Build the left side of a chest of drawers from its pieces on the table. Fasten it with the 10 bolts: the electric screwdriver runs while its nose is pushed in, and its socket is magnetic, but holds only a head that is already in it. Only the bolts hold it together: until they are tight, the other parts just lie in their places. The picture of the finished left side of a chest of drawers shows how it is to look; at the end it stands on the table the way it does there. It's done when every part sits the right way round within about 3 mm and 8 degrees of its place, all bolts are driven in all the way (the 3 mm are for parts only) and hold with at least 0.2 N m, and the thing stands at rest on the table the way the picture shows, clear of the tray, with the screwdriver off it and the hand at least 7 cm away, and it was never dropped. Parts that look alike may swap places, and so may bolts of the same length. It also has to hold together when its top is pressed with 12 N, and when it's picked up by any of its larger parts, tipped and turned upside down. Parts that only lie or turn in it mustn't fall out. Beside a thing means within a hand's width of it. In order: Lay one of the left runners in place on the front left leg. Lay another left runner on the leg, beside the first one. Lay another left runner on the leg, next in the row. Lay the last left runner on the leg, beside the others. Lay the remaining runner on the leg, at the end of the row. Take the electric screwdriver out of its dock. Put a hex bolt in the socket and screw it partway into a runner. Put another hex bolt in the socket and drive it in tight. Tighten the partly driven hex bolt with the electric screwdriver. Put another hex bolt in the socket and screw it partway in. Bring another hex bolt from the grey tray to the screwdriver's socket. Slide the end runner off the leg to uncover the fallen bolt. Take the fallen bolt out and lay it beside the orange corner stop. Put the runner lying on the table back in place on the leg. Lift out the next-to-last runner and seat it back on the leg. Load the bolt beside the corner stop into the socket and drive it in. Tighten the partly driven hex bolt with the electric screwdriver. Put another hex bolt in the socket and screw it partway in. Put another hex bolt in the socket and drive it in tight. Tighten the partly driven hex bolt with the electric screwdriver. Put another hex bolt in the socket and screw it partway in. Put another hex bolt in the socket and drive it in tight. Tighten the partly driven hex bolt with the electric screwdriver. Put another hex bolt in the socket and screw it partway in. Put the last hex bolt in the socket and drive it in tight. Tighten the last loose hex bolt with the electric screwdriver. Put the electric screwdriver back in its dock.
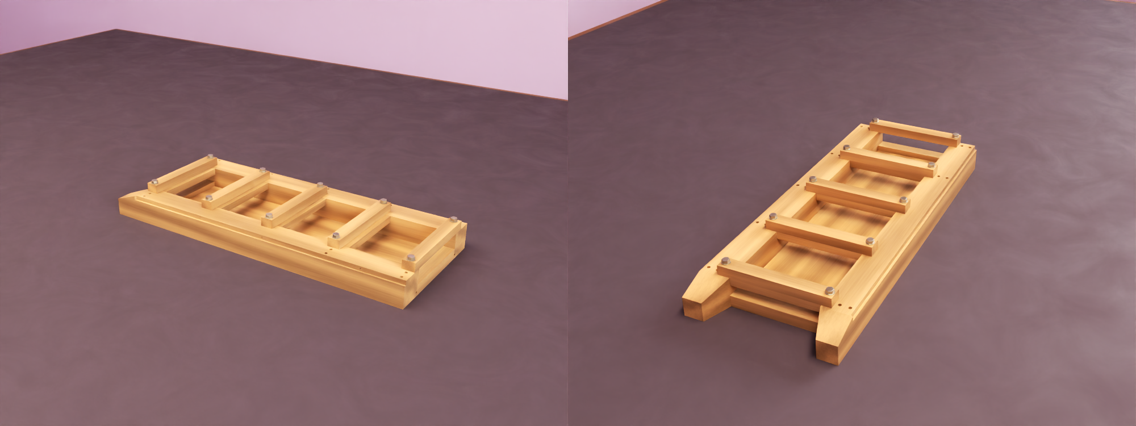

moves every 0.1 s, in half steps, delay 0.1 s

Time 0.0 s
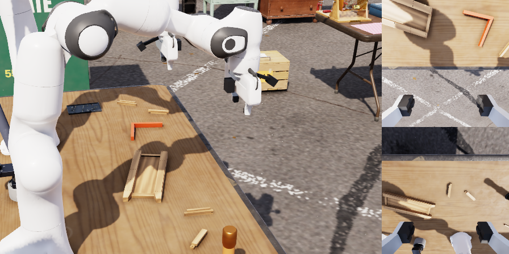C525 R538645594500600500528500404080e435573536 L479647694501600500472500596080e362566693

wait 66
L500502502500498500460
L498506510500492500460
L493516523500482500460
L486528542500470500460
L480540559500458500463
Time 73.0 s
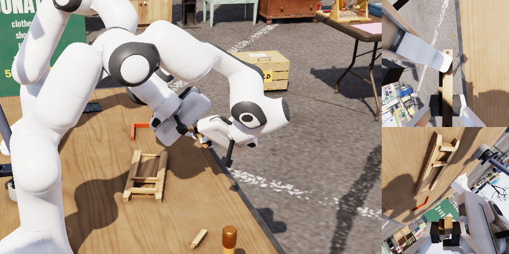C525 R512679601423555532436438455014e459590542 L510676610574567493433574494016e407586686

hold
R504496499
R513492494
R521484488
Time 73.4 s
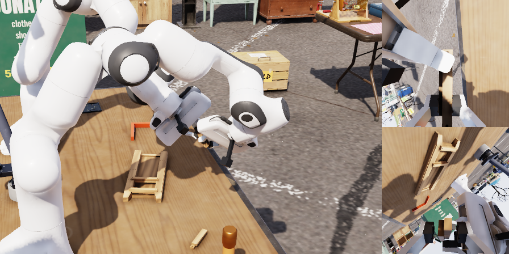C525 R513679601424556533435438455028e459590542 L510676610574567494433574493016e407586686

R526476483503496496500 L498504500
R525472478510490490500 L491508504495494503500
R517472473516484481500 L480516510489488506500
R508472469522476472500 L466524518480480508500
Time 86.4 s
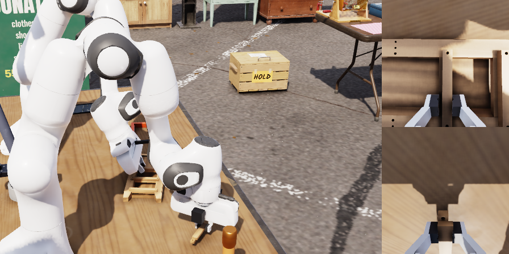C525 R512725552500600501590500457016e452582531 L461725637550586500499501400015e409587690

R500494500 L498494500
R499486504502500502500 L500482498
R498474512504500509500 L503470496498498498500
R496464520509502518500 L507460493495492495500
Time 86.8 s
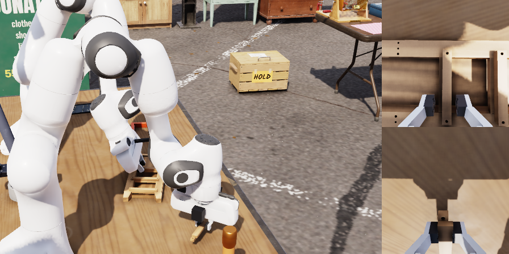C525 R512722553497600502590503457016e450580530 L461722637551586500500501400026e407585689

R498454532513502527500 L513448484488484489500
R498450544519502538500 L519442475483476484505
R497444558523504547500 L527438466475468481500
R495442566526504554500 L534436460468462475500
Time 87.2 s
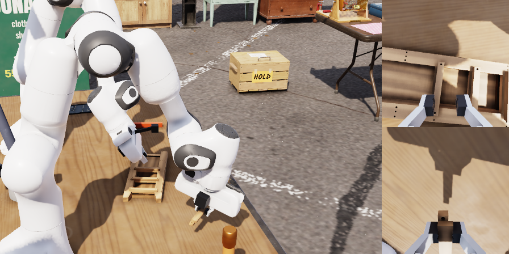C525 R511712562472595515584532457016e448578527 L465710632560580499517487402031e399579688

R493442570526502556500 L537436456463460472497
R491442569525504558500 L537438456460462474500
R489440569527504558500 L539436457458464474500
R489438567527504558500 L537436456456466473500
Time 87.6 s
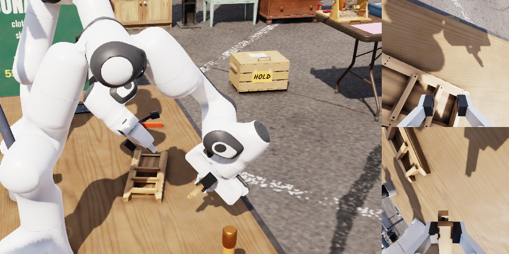C525 R509700577438572532562570464016e456584525 L473696622575567497538454420028e394577685

R489440567525502558500 L535436456454470473500
R491442569525502558500 L535436458452472474500
R493444570525502558500 L535436458452474474500
R493444568525502558500 L535436456452476474500
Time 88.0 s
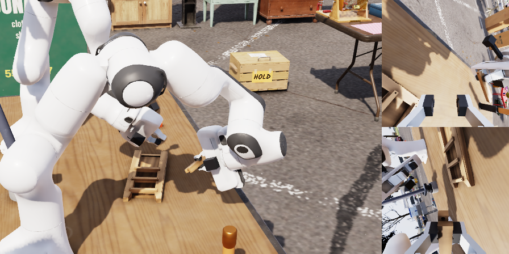C525 R507687592416535542528594478016e468596524 L481682613587550495541423451028e392576684

R491444566525502560500 L535440456450478476500
R492446562525500558500 L537444458452480476500
R493452556523500551500 L539454465459486480500
R497460546519500540500 L542468473468490486500
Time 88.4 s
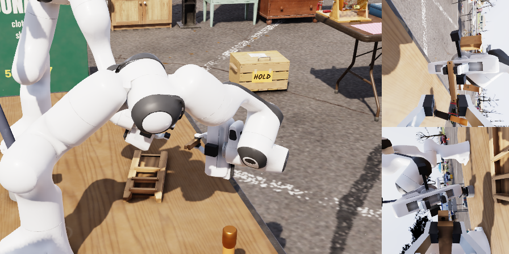C525 R505675605411492545489599495016e477609525 L489670604594532494531406488028e394577682

R499472535513502529500 L546486484482496490500
R500482522506502520500 L547500491491498494500
L544508496
R500498502502500502500 L535510497e533522508
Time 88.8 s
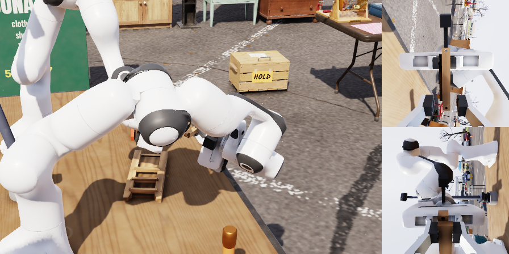C525 R505671610413477544474597500016e479614525 L499669602596527494527404498028e401582682

L527508499
L516506499
R500500500
L500502500500500500472
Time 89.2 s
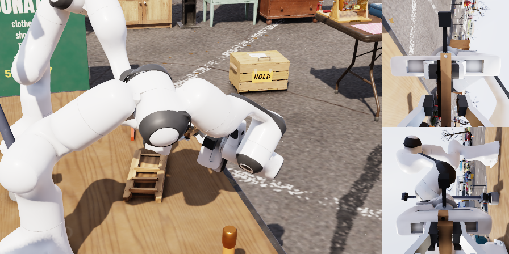C525 R505671610413476544474597501016e480614525 L503670601596527493527404498028e405584683

hold
hold
hold
hold
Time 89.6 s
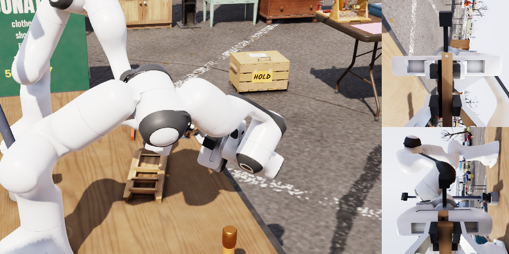C525 R505671610413476544474597501016e480614525 L503670601596527494527404498016e405584683

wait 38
R500500500500500500514
R500500502500500500512
hold
R504502499
R513504494
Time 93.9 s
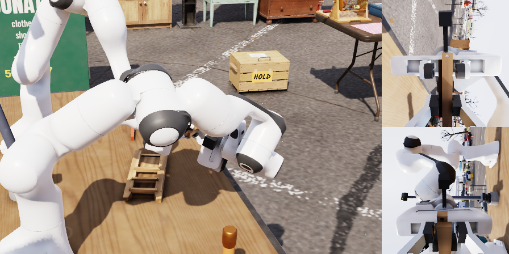C525 R505671610413476544474597501028e480615525 L503670601596527494527404498015e405584683

R523506488
R526506481500500498492
R525504464499502494500 L495506507506502503500
R520500449496502489500 L489514516513504509500
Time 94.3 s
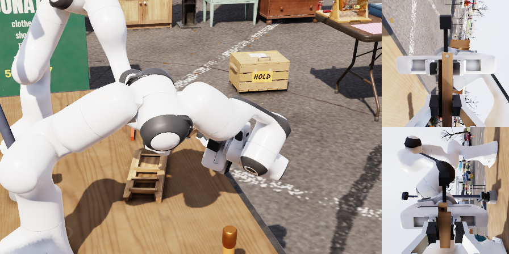C525 R509672607413478544475597501020e481617524 L502670601596527493527404497015e405584683

R514492429495500483500 L480526529522506512500
R506488418494500477500 L470538539533510519500
R504486407493500472500 L462546552542516524500
R504484405491500472500 L456550561545520529500
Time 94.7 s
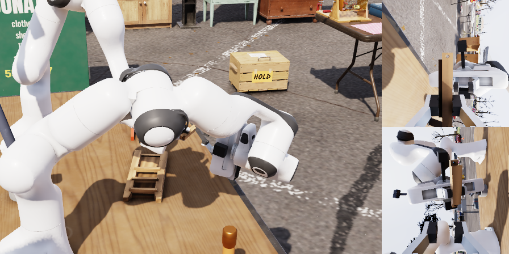C525 R512670591412492546489599498020e476607518 L497677608592539494537410476015e401581685

R509484400491498474500 L453556562547524531500
R518484398491498474500 L453556562545526531500
R524484399493498474500 L453556562545530531500
R528486399492498476500 L453556562543532531500
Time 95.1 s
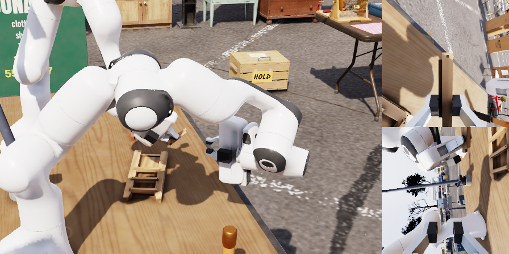C525 R515667569412512546509599492020e469598512 L487688622580560495546434440015e397578687

R526490399492498476500 L453556562541534532500
R522492398492498476500 L451554562539536532500
R516490397492498476500 L451554564535538531500
R510492398490496476500 L451558566532540533500
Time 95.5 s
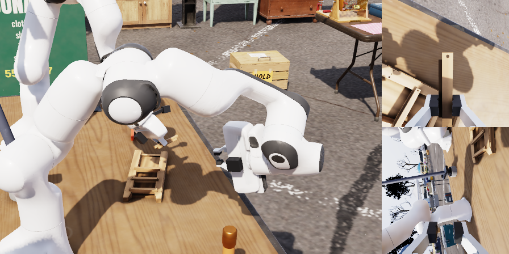C525 R520665547416530544527595487020e464593507 L477700635563577497537467413015e396578690

R504496397491496474500 L451558564530540532500
R500498396491496474500 L452558560528540532500
R497496398491496474500 L458554551523538529500
R497496398491496474500 L465552542516532523500
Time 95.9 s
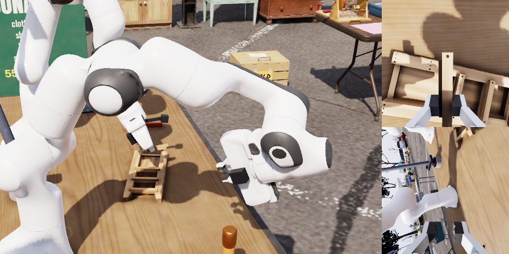C525 R520664525422548540545588482020e457587504 L466712648543590500513494401015e400580694

R493496399491496474500 L476544530509522516500
R485500399491496474500 L486536520506512509500
R474506403489496473500 L495522507
R463510405489496473500 L498514502
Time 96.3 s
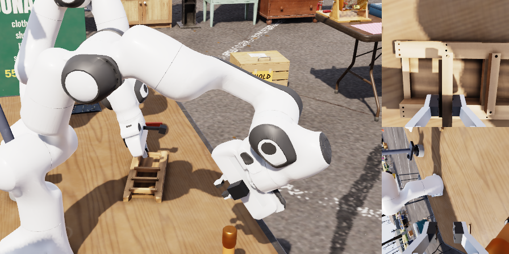C525 R518664503432565535561576478020e447580503 L462721654533594500498501400015e404583696

R456510410489496471500
R452512411489496471500 L500502502
R452516413489496471500
R451524415487496473500
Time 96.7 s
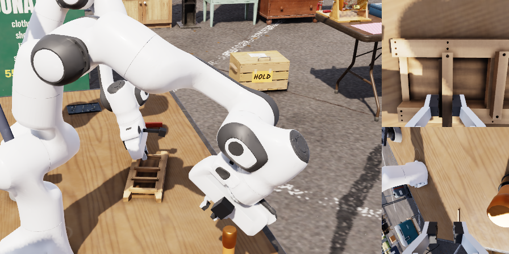C525 R509666484446579529576560476020e434573506 L462722654533594501498501400015e405583696

R448532421487496473500
R445540426489496473500
R440544431489496473500
R437550437487494473500
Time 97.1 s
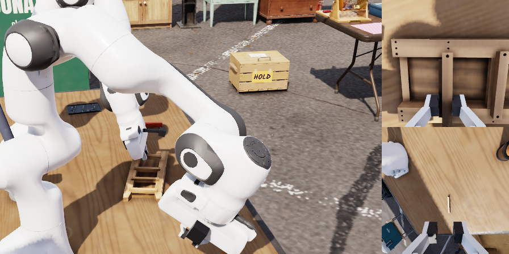C525 R498674467462590521587542474020e424569509 L462722654533594501498501400015e405583696

R438556441486494475500
R439562447488496477500
R442572454490496480500
R444580461490498480500
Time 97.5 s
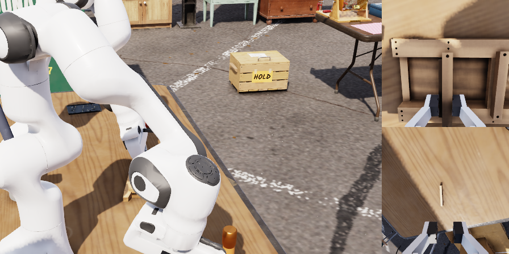C525 R484686454478597512594524475020e418568510 L462722654533594501498501400015e405583696

R445586467491498482500
R445584471491496482500
R448582474491496484500
R456578477491498484500
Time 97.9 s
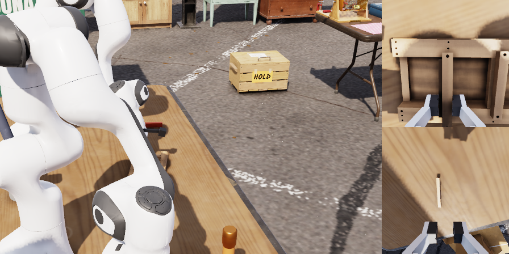C525 R472703447492599506597510477020e421570503 L462722654533594501498501400015e405583696

R467568481492498488500
R476556485494500491500
R487540491
R494524497
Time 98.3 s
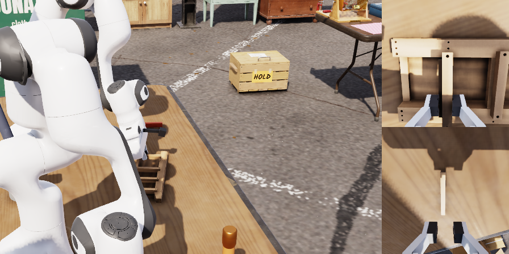C525 R466717443500600501597500478020e427574494 L462722654533594501498501400015e405583696

R500510500
hold
hold
hold
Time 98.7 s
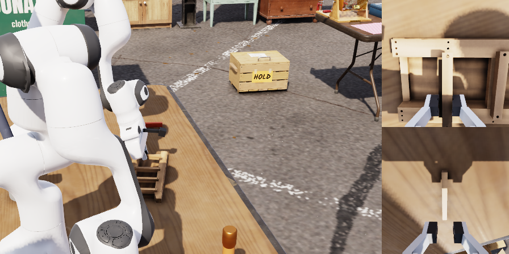C525 R466719443500600501597500477020e428575493 L462722654533594501498501400015e405583696

hold
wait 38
R499500496504500499500e492502490 L500504498502500502500
R498500491511500498500 L500510498504500503500
R495502483521500496500 L500510498504500503500
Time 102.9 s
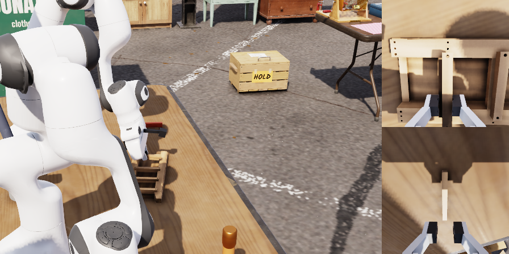C525 R465719442501600504597500477020e426575491 L462723654532595502499503400015e406584696

R492502476534500492500 L502506498
R491504472543502490500
R495508475545502488500 L502500500
R496514481536500491500 L504502501501500496500
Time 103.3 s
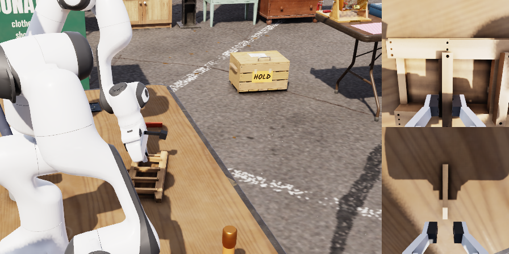C525 R464720437507595532597501477020e424579482 L462724654532595503499503400015e406585696

R498520489524500492500 L504504501499500494500
R500524500513502496500 L502508500500500492500
R500526508506500499500 L500508500499500494500
R502524511 L498508500
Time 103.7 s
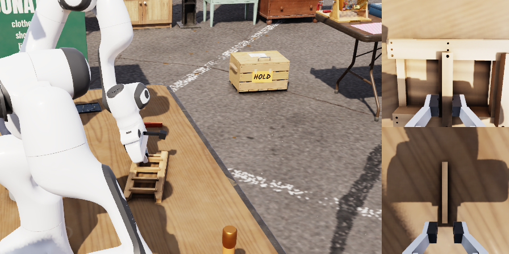C525 R464725436510590543597500477020e425583475 L463725654537593502499503400015e408586696

R502522511
R500518508
R500514508 L498502500
R501508506
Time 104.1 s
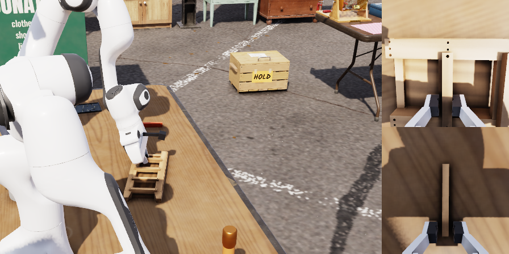C525 R464729438510590543597500478020e426585473 L463726654537593502499503400015e408586696

R501504504
hold
R500502500500500500480
R500500500
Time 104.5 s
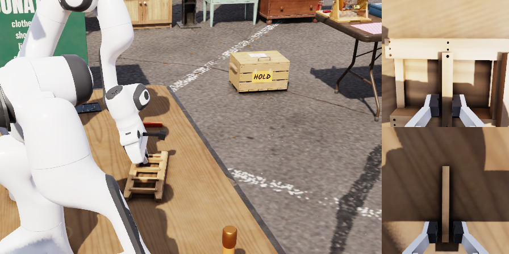C525 R464730439510590543597500478017e426585473 L462726654537593502499503400015e408586696

hold
hold
hold
R500496500
R500490500
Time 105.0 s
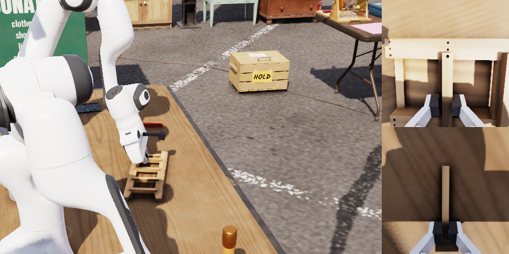C525 R464729439510590543597500478008e426585473 L462726654537593502499503400015e408586696

R500480500
R500470500
R500474500
hold
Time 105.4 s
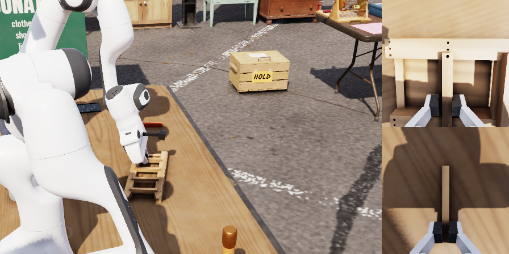C525 R464724439510590543597500477008e424582477 L462726654537593502499503400015e408586696

hold
hold
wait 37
L500502500500500500514
L500502500500500500511
